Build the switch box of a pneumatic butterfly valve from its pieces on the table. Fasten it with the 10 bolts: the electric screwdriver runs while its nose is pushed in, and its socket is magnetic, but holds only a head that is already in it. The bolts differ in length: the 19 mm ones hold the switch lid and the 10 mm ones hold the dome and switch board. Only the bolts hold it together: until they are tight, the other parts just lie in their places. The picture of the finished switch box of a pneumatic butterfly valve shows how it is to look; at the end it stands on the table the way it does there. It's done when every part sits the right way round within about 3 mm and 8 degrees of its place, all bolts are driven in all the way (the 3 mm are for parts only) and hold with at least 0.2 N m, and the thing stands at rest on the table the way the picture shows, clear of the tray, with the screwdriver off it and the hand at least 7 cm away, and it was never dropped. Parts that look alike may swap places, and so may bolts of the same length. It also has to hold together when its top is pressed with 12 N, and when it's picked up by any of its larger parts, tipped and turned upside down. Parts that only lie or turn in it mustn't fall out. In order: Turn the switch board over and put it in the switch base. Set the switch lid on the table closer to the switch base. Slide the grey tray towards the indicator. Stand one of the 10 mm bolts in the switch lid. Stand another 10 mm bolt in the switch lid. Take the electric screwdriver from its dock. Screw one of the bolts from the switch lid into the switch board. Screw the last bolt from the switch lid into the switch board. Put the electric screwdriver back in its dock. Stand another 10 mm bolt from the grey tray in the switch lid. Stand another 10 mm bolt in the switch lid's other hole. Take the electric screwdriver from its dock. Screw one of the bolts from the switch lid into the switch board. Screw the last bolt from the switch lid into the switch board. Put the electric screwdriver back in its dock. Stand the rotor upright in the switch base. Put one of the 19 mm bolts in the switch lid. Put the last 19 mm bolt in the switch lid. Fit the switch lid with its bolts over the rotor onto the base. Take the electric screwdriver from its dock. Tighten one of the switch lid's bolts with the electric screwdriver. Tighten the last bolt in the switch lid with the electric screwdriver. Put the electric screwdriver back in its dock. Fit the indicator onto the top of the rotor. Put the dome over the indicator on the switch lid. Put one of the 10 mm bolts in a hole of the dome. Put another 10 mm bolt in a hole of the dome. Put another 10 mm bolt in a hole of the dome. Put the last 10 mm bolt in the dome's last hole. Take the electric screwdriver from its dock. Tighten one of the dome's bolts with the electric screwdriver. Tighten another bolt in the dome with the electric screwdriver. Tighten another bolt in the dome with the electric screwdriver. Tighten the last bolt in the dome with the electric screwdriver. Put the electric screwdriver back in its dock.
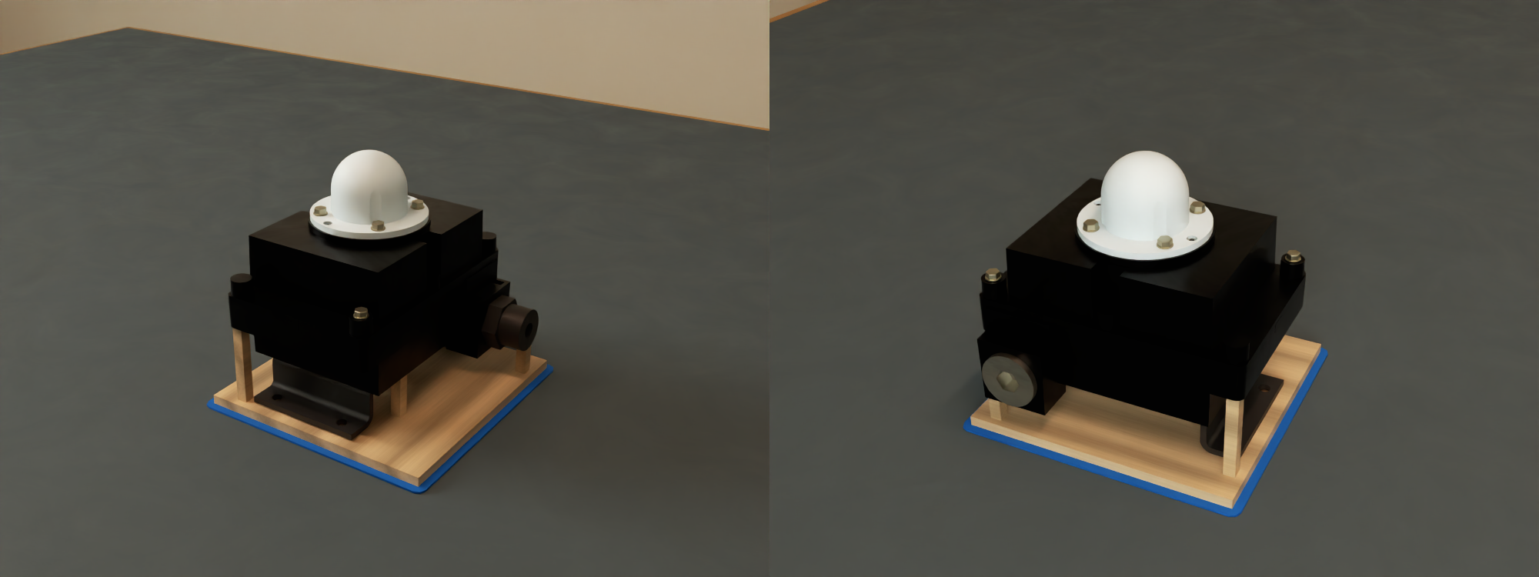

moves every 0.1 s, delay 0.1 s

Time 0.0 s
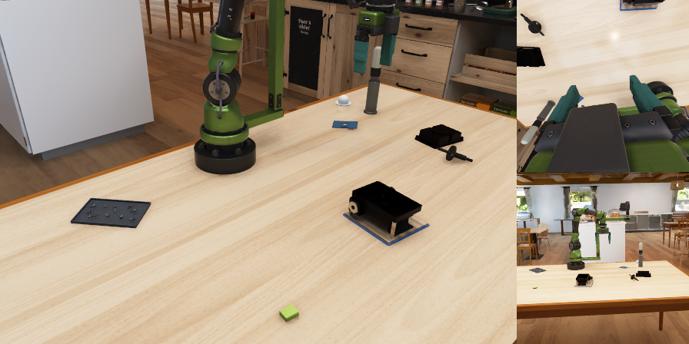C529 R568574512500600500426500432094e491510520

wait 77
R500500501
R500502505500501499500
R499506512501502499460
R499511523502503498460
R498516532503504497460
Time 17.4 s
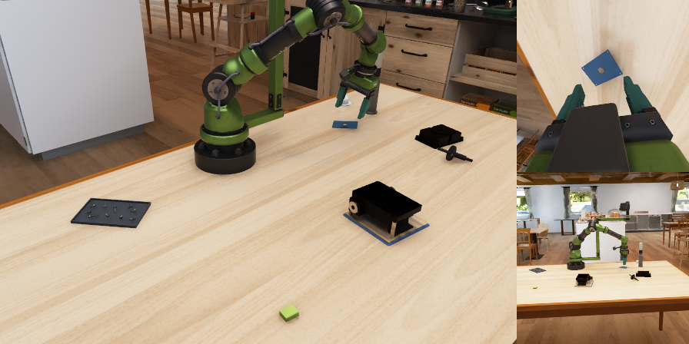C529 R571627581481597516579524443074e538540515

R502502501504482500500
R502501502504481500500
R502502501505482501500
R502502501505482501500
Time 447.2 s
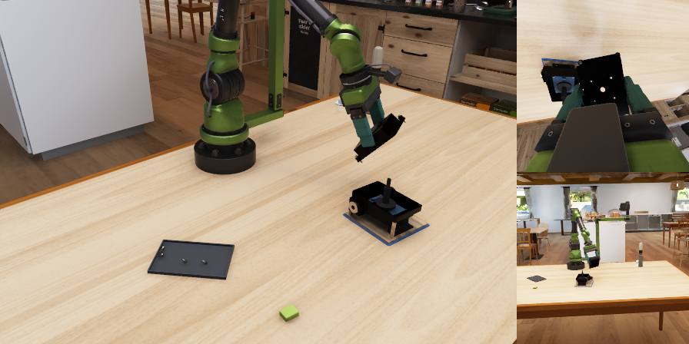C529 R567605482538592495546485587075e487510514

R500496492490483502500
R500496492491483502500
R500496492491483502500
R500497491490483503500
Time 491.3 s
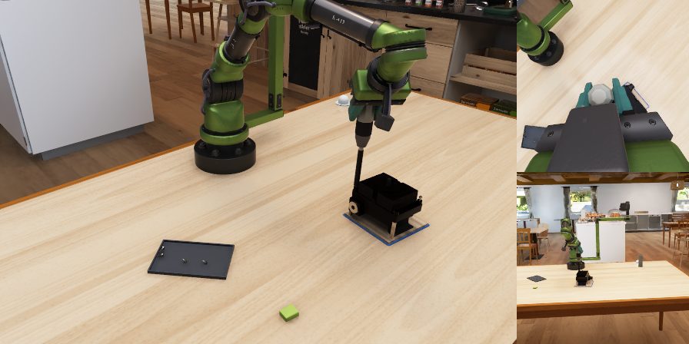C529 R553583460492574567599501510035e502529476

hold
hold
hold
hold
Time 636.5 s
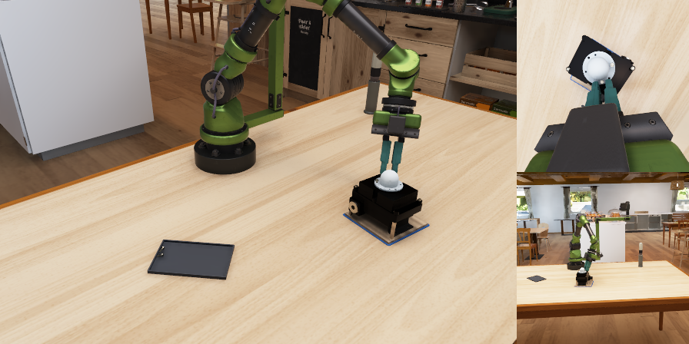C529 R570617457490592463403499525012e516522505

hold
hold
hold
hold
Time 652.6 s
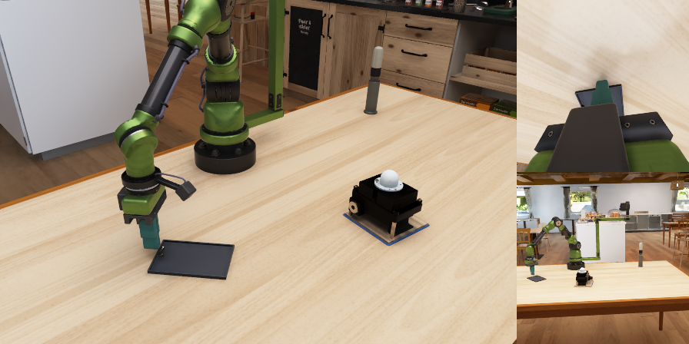C529 R449637420500600500510500599000e479528470

R500495499499499504500
R500493498498498507500
R501493498498496511519e514495507
R502493498499495514500
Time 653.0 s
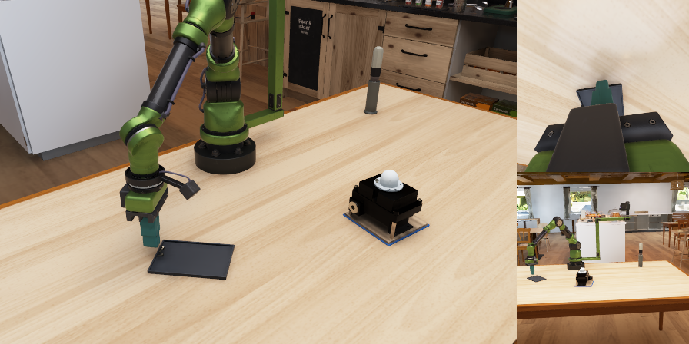C529 R449635419494600499508502600000e482527471

R501493498499495516500
R501494498498495517500
R502495498499495517500
R502496497499495517500
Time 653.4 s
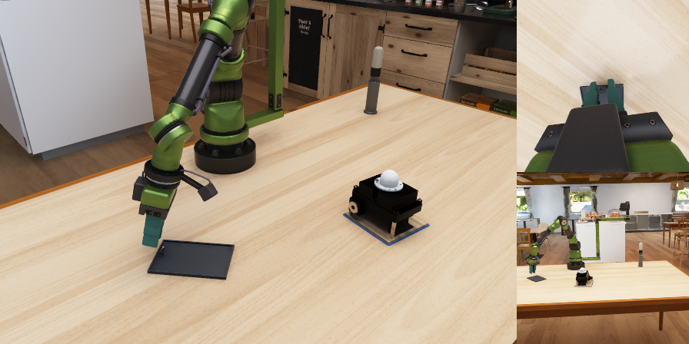C529 R449632419472596495500505600019e492527474

R502497497499495517500
R502499497500495517500
R502500497500495517500
R502501497500495517500
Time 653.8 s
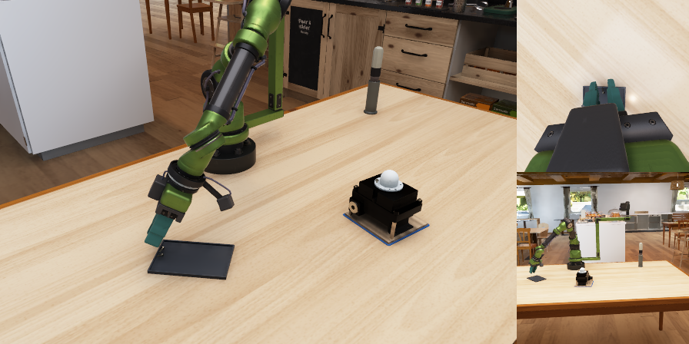C529 R450631417450586490491505599019e507532475

R503503497500496517500
R503505497501496515500
R502507498501497513500
R501508499500498509500
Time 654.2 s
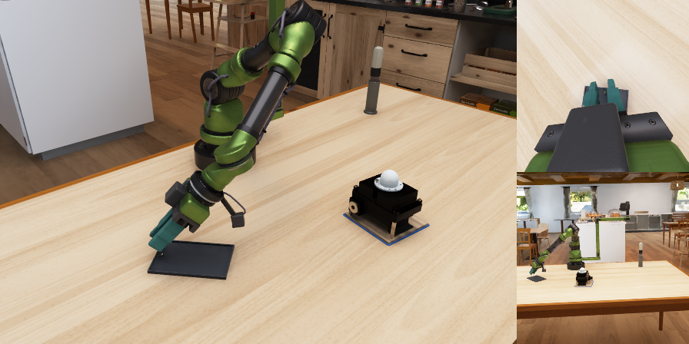C529 R452632416431572487483502599019e523544476

R500508499500499506500
R500506499
R500504500
hold
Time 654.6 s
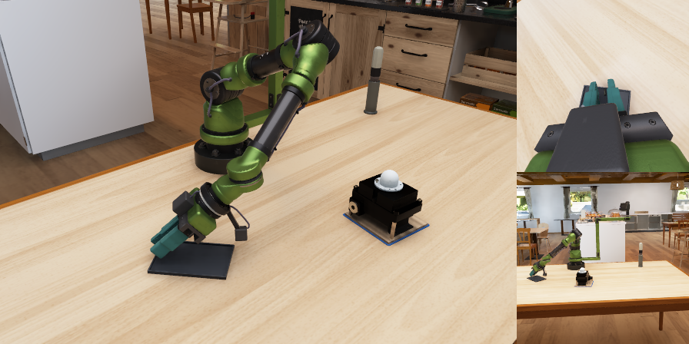C529 R452635415425564485481500598019e529552476

hold
R500500500
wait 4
R500500500500500500494
R501501500
R501502500
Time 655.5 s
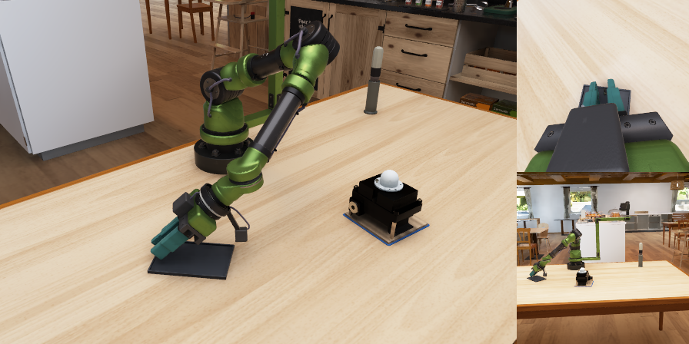C529 R452636415425565485481500598019e529552476

R501503499500500500504
R500504499
R500504500
hold
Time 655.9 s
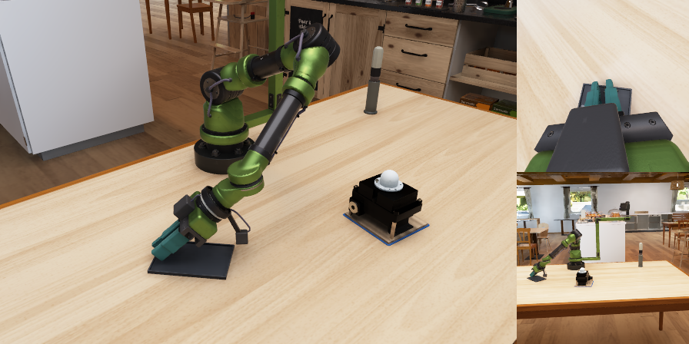C529 R452637415425565486481500598013e529553475

R500501501
R500501501500500500495
hold
R500501500500500500495
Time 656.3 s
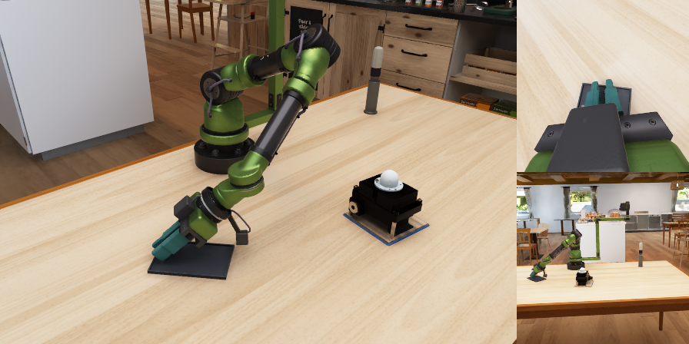C529 R452637415425564485481500598013e529553475

R500501500500499500497
hold
R500501500500500500500
hold
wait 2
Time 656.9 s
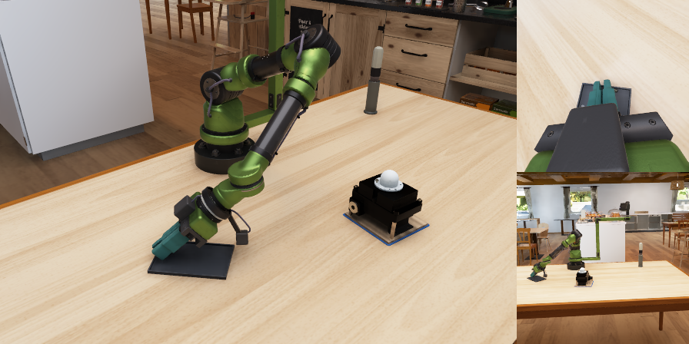C529 R452637416425564485481500598006e530554475

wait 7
R500499500
R500495499
R503490500501499499500
R508485502503499498500
R517483504506498497500
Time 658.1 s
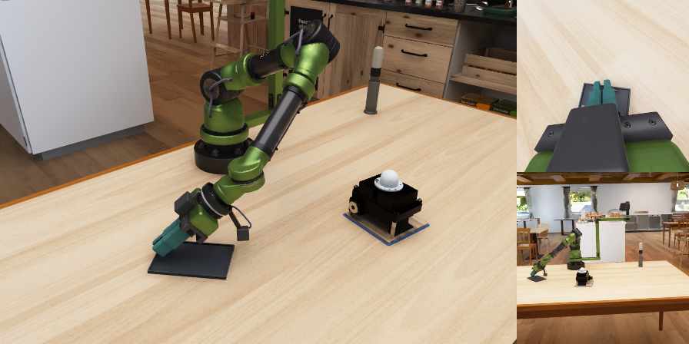C529 R453635416426565485480499598006e529552476

R526482505508496494500
R535484506511494492500
R542487507513493490500
R545489508514493490500
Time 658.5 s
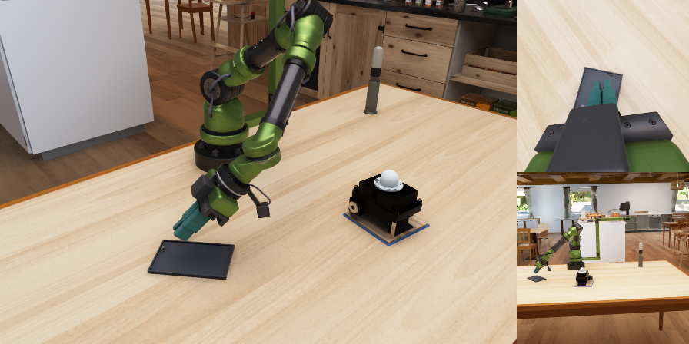C529 R465627418433574490473488595006e525541482

R546489509514493489500
R546489509514492489500
R545489510513491488500
R545489510513491488500
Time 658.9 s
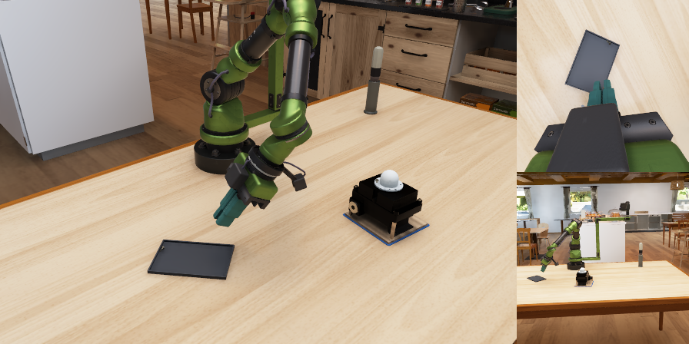C529 R485622422446584499459474587006e520532487

R546490510512491488500
R546492510512491487500
R545492511511491487500
R545492510511490487500
